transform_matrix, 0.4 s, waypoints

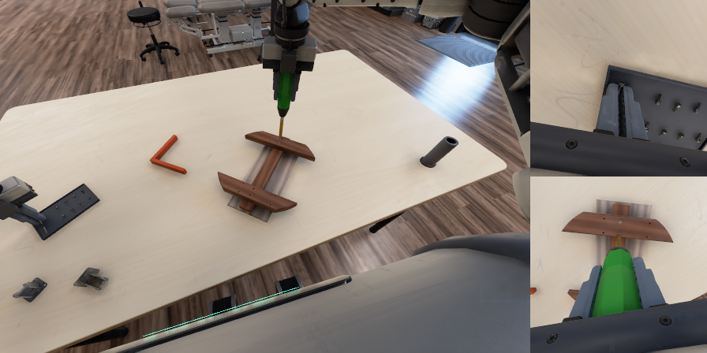R 539 -186 220, 0 1 -100, -36 -93 -1, 33. L 463 531 15, -3 3 -100, 62 -78 -4, 4. Base. Head -15 55. Camera 110 -19 502, 55 -15 -82, -26 -97 0
right matrix: 0.934 -0.356 0.004 0.539 -0.356 -0.934 0.011 -0.186 0.000 -0.012 -1.000 0.220; gripper: 0.033
left matrix: 0.783 0.622 -0.028 0.463 0.622 -0.782 0.032 0.531 -0.002 -0.042 -0.999 0.015; gripper: 0.004
base: 0.000 0.000 0.000
head: -0.261 0.960

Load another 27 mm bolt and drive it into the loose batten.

right matrix: 0.934 -0.356 0.003 0.539 -0.356 -0.934 0.009 -0.185 -0.001 -0.009 -1.000 0.217; gripper: 0.000
left matrix: 0.783 0.622 -0.001 0.465 0.622 -0.783 -0.002 0.534 -0.002 0.001 -1.000 0.014; gripper: 0.007
head: -0.259 0.960
